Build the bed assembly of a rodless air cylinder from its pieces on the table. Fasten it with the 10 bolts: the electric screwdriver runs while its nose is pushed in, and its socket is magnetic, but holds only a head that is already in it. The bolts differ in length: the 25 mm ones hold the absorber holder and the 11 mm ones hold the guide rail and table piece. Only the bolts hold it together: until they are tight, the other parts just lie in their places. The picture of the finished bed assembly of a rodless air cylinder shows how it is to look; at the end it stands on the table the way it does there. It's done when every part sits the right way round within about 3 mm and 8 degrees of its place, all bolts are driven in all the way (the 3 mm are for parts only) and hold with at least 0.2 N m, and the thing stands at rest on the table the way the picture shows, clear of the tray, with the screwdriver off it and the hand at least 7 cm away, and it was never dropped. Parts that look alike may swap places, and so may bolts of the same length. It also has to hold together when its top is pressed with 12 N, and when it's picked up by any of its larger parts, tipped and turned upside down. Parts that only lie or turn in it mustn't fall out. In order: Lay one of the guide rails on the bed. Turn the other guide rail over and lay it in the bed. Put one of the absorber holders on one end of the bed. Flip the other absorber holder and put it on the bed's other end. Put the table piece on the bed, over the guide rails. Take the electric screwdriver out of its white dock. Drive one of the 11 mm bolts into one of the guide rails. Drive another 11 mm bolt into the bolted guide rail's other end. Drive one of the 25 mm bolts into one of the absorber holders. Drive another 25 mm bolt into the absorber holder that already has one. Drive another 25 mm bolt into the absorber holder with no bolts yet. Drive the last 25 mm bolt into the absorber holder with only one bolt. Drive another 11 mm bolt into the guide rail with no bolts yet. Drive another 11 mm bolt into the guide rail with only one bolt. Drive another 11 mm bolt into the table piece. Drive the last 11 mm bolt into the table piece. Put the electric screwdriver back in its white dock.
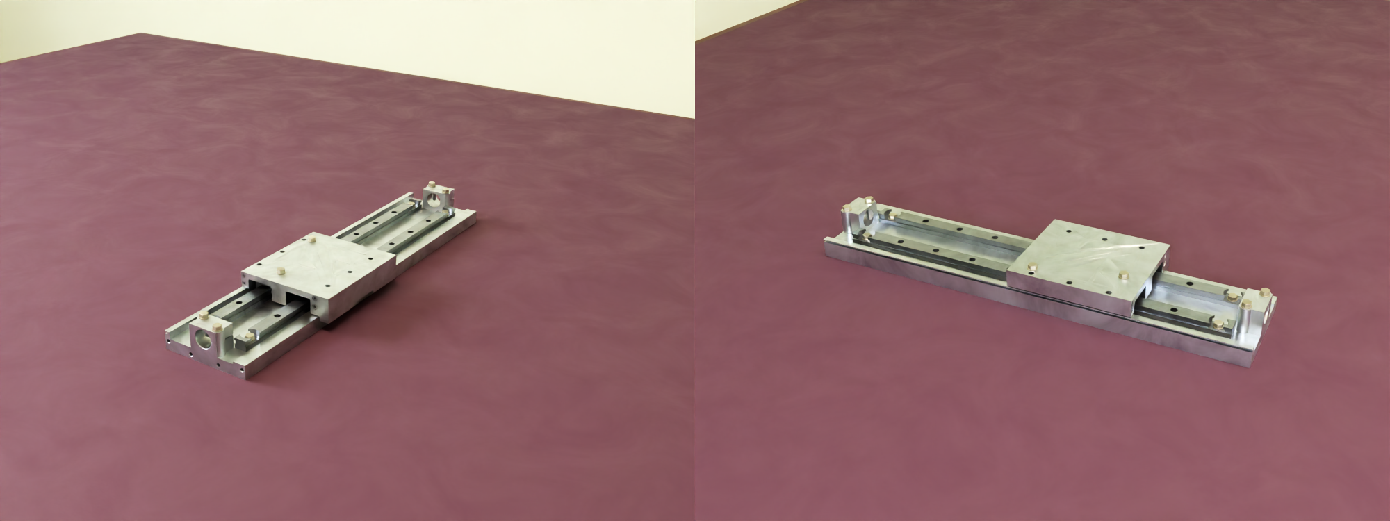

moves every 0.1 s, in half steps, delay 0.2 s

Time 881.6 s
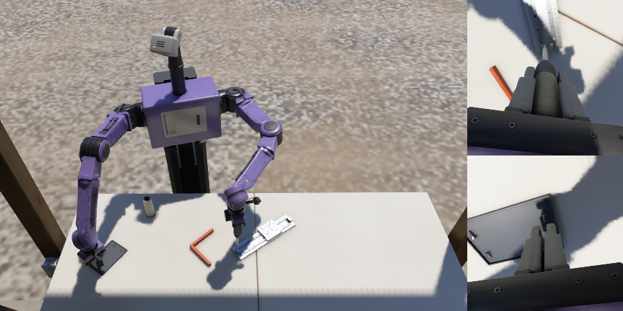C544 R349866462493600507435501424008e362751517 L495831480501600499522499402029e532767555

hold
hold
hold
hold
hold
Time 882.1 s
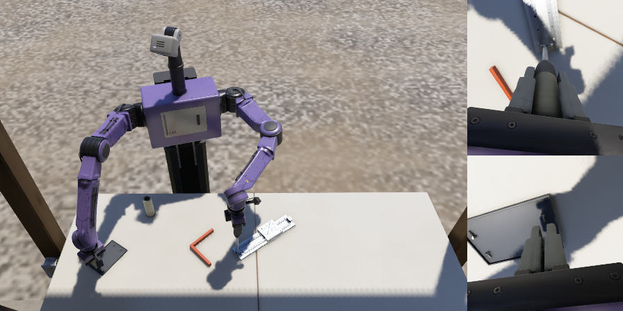C544 R349866462493600507435501424008e362751517 L495831480501600499522499403029e532767555

hold
hold
L500510500
hold
hold
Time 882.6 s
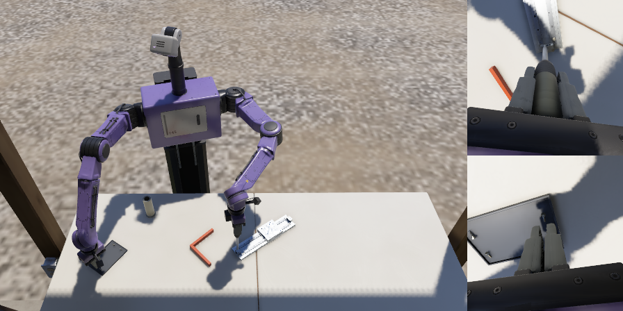C544 R349866462493600507435501424008e362751517 L495832480501600499522499403029e532767555

hold
hold
hold
hold
hold
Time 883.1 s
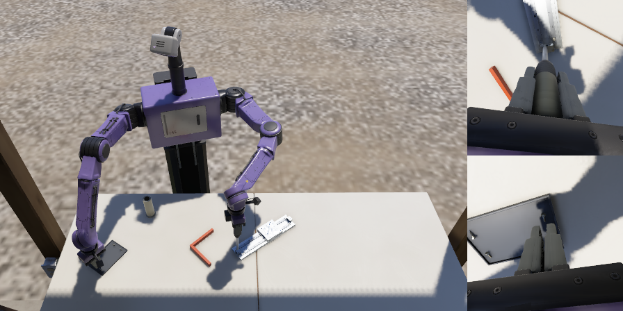C544 R349866462493600507435501424008e362751517 L495832480501600499522499402029e532767555

L500510500
hold
hold
hold
hold
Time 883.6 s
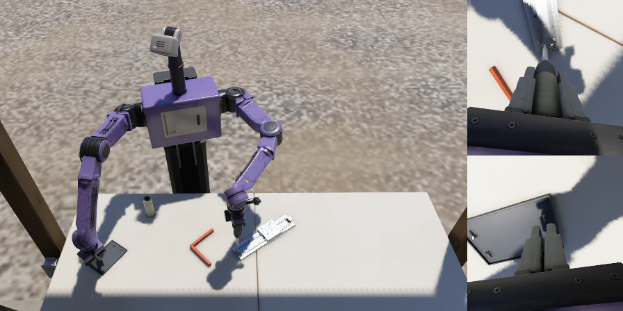C544 R349866462493600507435501424008e362751517 L495832480501600499522499402029e532767555

hold
hold
hold
hold
hold
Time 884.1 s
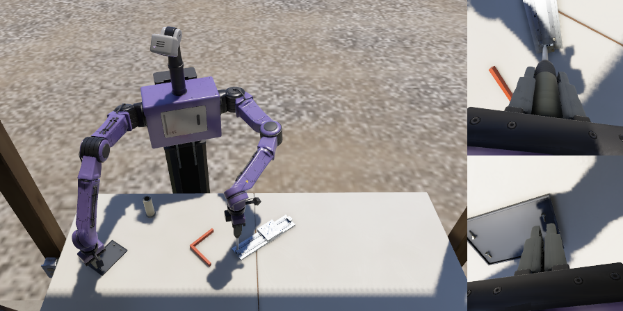C544 R349866462493600507435501424008e362751517 L495832480501600499522499403029e532767555

hold
hold
hold
hold
hold
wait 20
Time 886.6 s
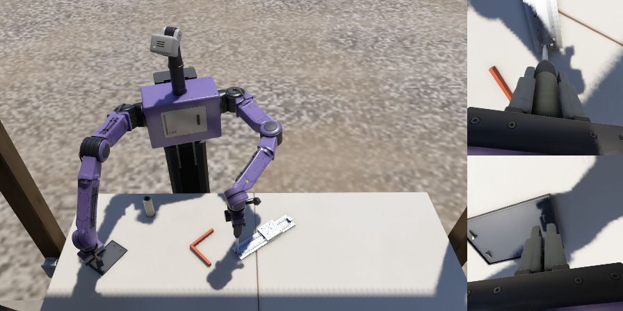C544 R349866462493600507435501424008e362751517 L495832480501600499522499403029e532767555

hold
hold
hold
hold
hold
hold
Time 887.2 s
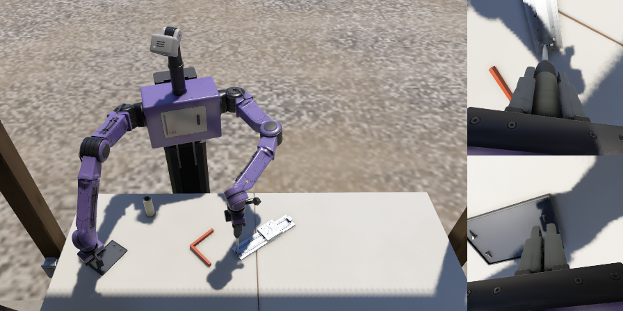C544 R349866462493600507435501424008e362751517 L495832480501600499522499402029e532767555

hold
hold
hold
hold
hold
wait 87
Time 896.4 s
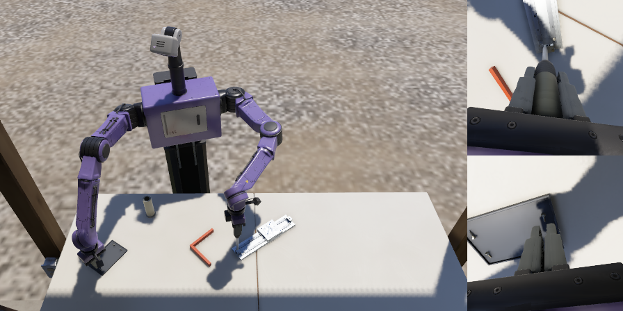C544 R349866462493600507435501424008e362751517 L495832480501600499522499402029e532767555

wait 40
R501500499500500500505
R504510496489500500500 L500502500
R508524491475500500500 L500492500
R508530491472500500497 L500476500
R507526493 L500460500e503486503
R503518497 L500446500
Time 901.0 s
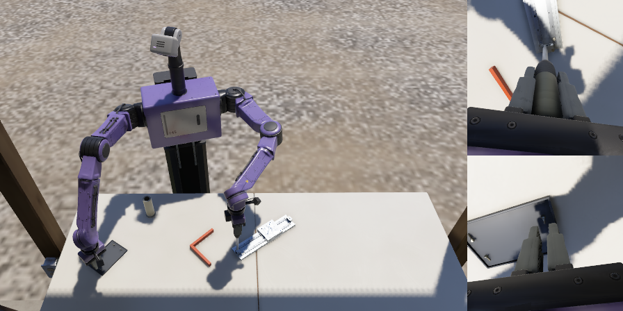C544 R350868462493600499435495424013e362750518 L495831480501600499522499402029e532766555

R500512500 L499442501
R499508501 L499456501
R499506501
R500504500 L500490500
hold
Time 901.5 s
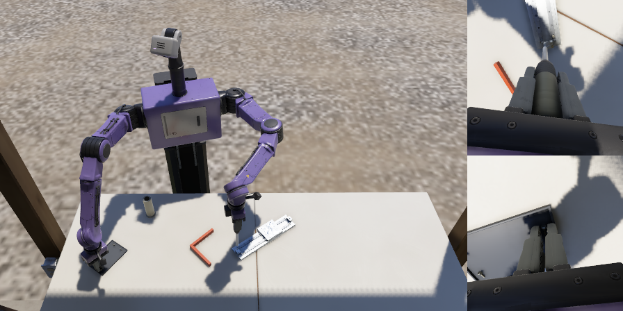C544 R350871461493600494435491424009e363751518 L495822480501600499522499403029e532762556

hold
hold
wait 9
R500502500500500500503
R500502500500500500503
R499502499500500500495
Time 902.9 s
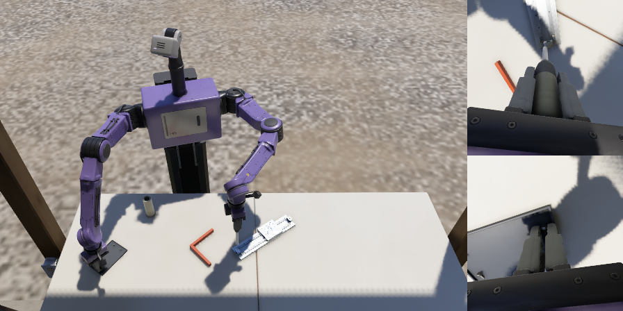C544 R350871461493600493435491424010e363751517 L495822480500600499522499403029e532762556

hold
hold
hold
hold
R500500500 L500498500
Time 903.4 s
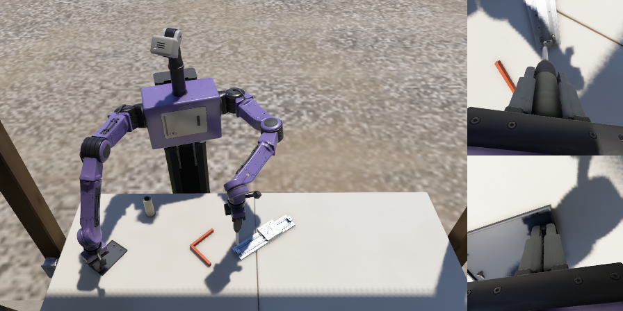C544 R350871461493600493435490424007e363751518 L495822480500600499522499403029e532762556

R501498501
R501496501
R504496504
R506498503
R507498504
R506502503
R503504503500500500503
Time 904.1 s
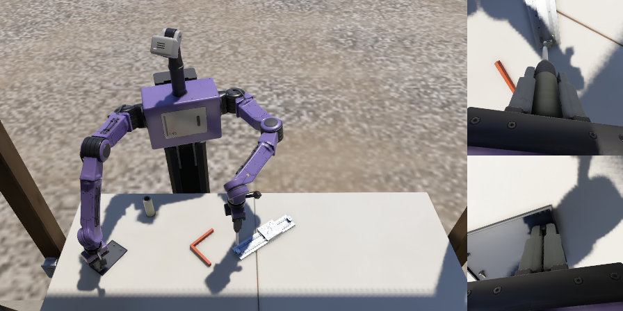C544 R351871461493600493435491424007e363751518 L495822480500600499522499403029e532762556

R501504501
hold
R501498501
R501492501
R496488504510502501500
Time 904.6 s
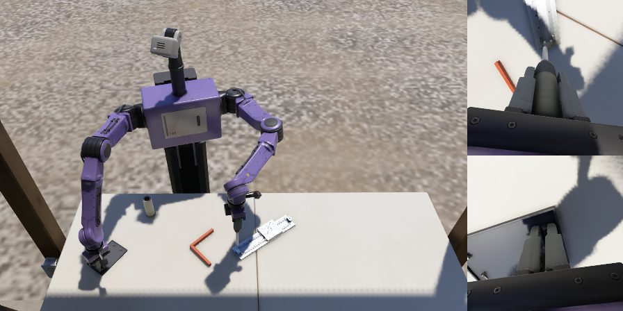C544 R351871461493600494435491424009e363751517 L495822480501600499522499403029e532762556

R492484509525502500503
R490486507528502500503
R493490507520500500496
R497494503508500500500
hold
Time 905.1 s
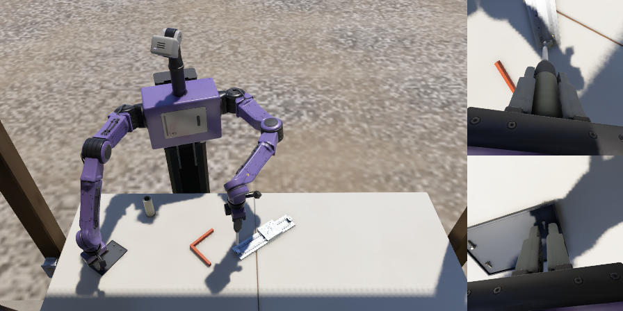C544 R350869462493600506435500424008e363753517 L495822480500600499522499403029e532762556

hold
hold
hold
hold
hold
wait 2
